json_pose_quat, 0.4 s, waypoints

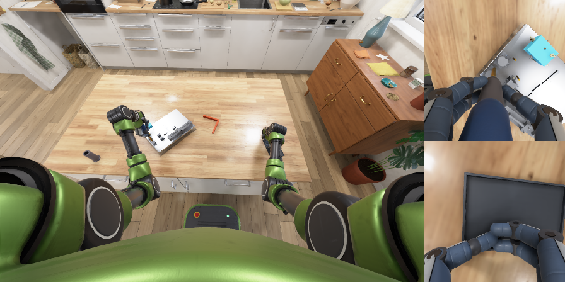R 591 -371 4, -10 -27 -96, -90 -39 20, 0, tips 0 -5 128, 12 4 129, -12 5 129. L 560 420 165, -2 2 -100, 99 -14 -2, 19, tips 0 17 144, 12 -18 146, -12 -20 147. Base. Camera 101 3 876, 50 2 -87, 4 -100 0
{"right": {"position": [0.591, -0.371, 0.004], "rotation": [0.143, 0.832, -0.535, 0.031], "gripper": 0.000, "thumb": [0.000, -0.005, 0.128], "index": [0.012, 0.004, 0.129], "middle": [-0.012, 0.005, 0.129]}, "left": {"position": [0.560, 0.420, 0.165], "rotation": [0.015, -0.755, -0.656, 0.001], "gripper": 0.019, "thumb": [0.000, 0.017, 0.144], "index": [0.012, -0.018, 0.146], "middle": [-0.012, -0.020, 0.147]}, "base": [0.000, 0.000, 0.000]}

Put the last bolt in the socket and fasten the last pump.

{"right": {"position": [0.591, -0.372, 0.009], "rotation": [0.143, 0.832, -0.536, 0.032], "thumb": [0.000, -0.002, 0.126], "index": [0.012, 0.002, 0.128], "middle": [-0.012, 0.002, 0.128]}, "left": {"position": [0.560, 0.420, 0.162], "gripper": 0.004, "thumb": [0.000, -0.010, 0.131], "index": [0.012, 0.005, 0.136], "middle": [-0.012, 0.008, 0.134]}}
